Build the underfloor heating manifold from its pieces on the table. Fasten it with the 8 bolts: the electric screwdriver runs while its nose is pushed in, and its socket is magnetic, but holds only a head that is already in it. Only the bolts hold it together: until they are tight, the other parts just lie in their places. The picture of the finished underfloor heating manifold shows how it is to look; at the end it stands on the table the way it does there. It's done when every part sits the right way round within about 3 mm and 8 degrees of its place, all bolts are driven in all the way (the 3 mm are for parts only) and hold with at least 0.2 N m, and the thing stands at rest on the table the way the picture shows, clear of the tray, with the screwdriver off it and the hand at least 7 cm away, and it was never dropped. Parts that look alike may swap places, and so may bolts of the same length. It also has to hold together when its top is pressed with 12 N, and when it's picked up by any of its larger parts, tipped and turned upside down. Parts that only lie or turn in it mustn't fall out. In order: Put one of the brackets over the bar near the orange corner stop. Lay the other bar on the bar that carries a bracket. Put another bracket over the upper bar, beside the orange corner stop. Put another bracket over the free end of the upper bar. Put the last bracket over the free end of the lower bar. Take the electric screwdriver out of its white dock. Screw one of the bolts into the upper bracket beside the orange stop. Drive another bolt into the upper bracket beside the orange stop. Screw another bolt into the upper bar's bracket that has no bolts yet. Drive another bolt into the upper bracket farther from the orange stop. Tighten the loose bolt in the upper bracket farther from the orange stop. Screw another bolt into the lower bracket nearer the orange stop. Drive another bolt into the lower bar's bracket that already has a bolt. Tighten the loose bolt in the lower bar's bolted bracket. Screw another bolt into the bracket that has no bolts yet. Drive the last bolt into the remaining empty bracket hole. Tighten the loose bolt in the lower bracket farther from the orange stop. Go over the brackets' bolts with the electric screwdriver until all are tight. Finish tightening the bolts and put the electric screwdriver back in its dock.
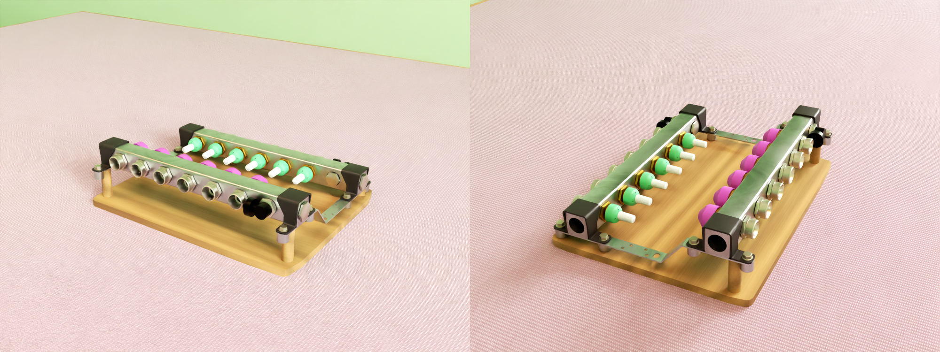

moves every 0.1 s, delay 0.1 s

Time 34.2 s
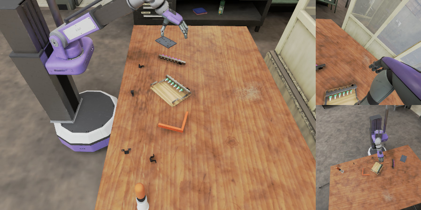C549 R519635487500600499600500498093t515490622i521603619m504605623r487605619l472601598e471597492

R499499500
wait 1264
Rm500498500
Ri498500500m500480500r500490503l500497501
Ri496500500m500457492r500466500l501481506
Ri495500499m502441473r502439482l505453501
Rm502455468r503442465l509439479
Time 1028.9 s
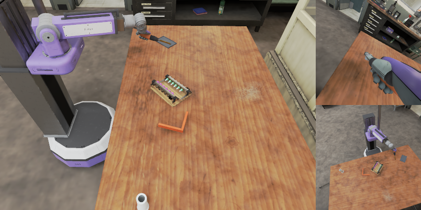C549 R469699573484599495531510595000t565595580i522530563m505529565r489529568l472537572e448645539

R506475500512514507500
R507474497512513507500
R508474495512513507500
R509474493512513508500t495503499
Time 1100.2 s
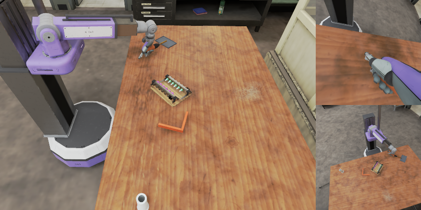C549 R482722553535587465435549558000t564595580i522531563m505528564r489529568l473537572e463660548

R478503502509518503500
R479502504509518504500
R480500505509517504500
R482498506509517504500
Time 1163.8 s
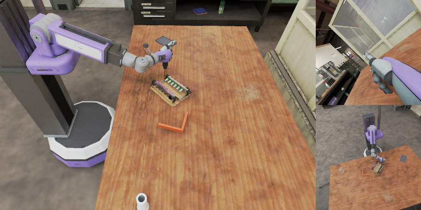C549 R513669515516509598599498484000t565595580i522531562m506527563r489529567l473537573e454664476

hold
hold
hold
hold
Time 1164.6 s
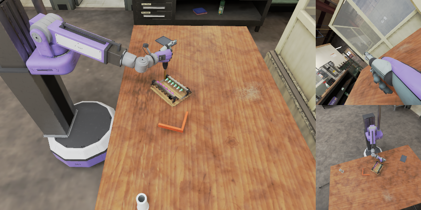C549 R513669515516509598599498484000t565595580i522531562m506527563r489529567l473537573e454664476

hold
hold
hold
hold
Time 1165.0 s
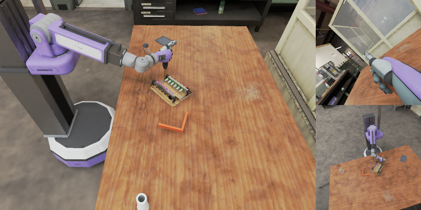C549 R513669515516509598599498484000t565595580i522531562m506527563r489529567l473537573e454664476

hold
hold
R499501500
R499499500500499500500
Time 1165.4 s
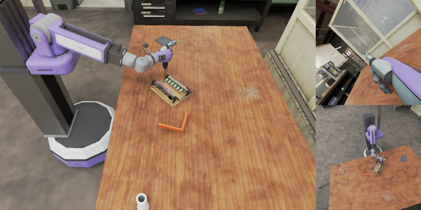C549 R513669515516509598599498484000t565595580i522531562m506527563r489529567l473537573e454664476

R499497500500497500500
R499497500
R499497499501498500500
R498497500
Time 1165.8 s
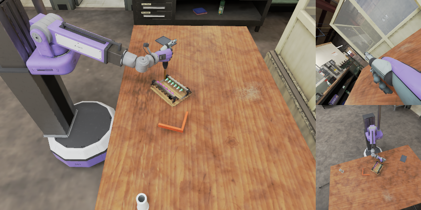C549 R513669515513509599599498487000t565595580i522531562m506527563r489529567l472537573e455663476

R499496500
R498496500
R499496500
hold
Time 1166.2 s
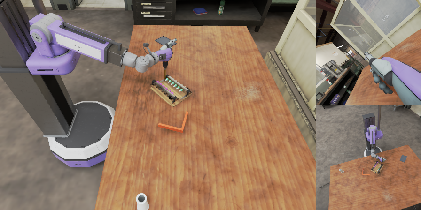C549 R512668515513509599599498487000t565595580i522531563m506527563r489529567l472537573e455662475

hold
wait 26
R499497499
R499494499
R499489500
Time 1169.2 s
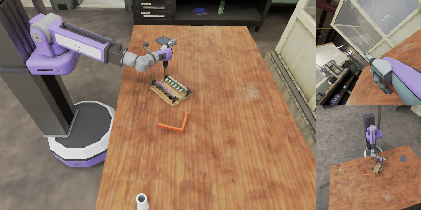C549 R513667515513509599599498487000t565595580i522531563m506527563r489529567l472537573e455662475

R500481501
R504475503499502500500
R513481509499505500500
R522493516499509500500
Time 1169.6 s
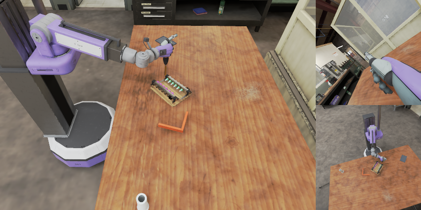C549 R515659517516509598599498484000t565595580i522531563m506527563r489529567l472537573e456655478

R521508514499508500500
R514517509500506500500
R506517503
R501512501
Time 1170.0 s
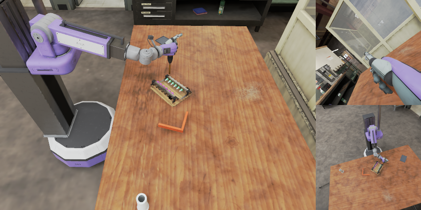C549 R522664521524509597597498476000t565595580i522531563m506527563r489529567l472537573e459660484

R499506499
hold
hold
hold
hold
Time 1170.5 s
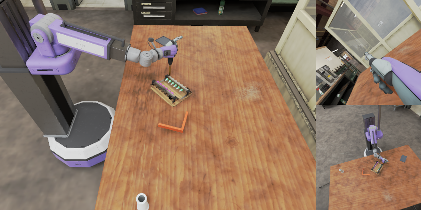C549 R522666521524509597597498476000t565595580i522531563m506527563r489529567l472537573e459661484

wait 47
R499499500
R498501500
R497503499
R497503499
hold
